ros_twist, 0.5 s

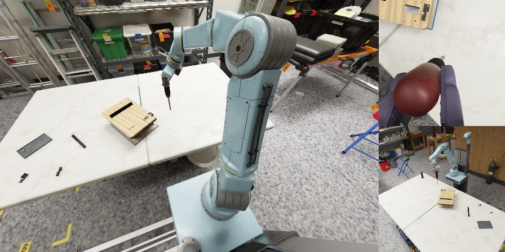R 584 71 332, 25 39 -88, 84 -54 0, 34. Base. Camera 11 159 676, 59 -21 -78, -34 -94 0

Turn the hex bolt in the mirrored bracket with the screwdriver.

twist: {linear: {x: 0.046, y: 0.200, z: -0.004}, angular: {x: 0.01, y: 0.00, z: 0.00}}
gripper: {position: 0.026}
cmd_vel: {linear: {x: 0.000, y: 0.000}, angular: {z: 0.000}}
